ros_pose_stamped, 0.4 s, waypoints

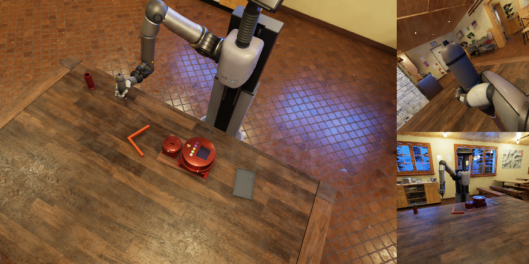R 456 -380 241, 87 47 -14, 48 -88 -1, 0, tips 13 38 103, 17 45 104, 3 45 103, -10 46 101. Base. Camera 975 199 1168, -49 -17 -85, -48 87 10
pose: {position: {x: 0.4563, y: -0.3801, z: 0.2408}, orientation: {x: -0.733, y: -0.183, z: -0.634, w: 0.165}}
gripper: {position: 0.0000}
thumb: {thumb_x: 0.0129, thumb_y: 0.0380, thumb_z: 0.1027}
index: {index_x: 0.0168, index_y: 0.0453, index_z: 0.1037}
middle: {middle_x: 0.0032, middle_y: 0.0451, middle_z: 0.1035}
ring: {ring_x: -0.0099, ring_y: 0.0457, ring_z: 0.1015}
base: {forward: 0.0000, left: 0.0000, turn_left: 0.000}

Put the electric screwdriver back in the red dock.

pose: {position: {x: 0.4162, y: -0.5481, z: 0.2499}, orientation: {x: -0.753, y: -0.089, z: -0.646, w: 0.087}}
gripper: {position: 0.0004}
thumb: {thumb_x: 0.0181, thumb_y: 0.0457, thumb_z: 0.1002}
index: {index_x: 0.0167, index_y: 0.0374, index_z: 0.1008}
middle: {middle_x: 0.0033, middle_y: 0.0452, middle_z: 0.1034}
ring: {ring_x: -0.0099, ring_y: 0.0456, ring_z: 0.1015}
base: {forward: 0.0000, left: 0.0001, turn_left: 0.000}
